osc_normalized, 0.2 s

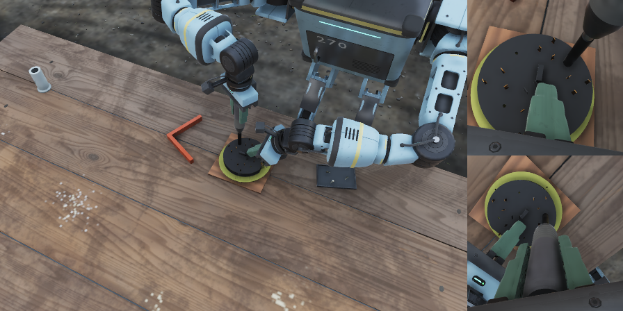R 450 -199 176, 1 -1 -100, -53 -84 0, 31. L 472 -148 54, 0 -68 -73, -100 0 0, 0. Base. Camera 1141 148 1068, -51 -27 -82, -44 90 -3

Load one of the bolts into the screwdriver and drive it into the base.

[-0.003, 0.005, 0.055, 0.000, 0.000, 0.000, 0.99, 0.000, 0.000, 0.000, 0.000, 0.000, 0.000, 1.00, 0.000, 0.000, 0.000]
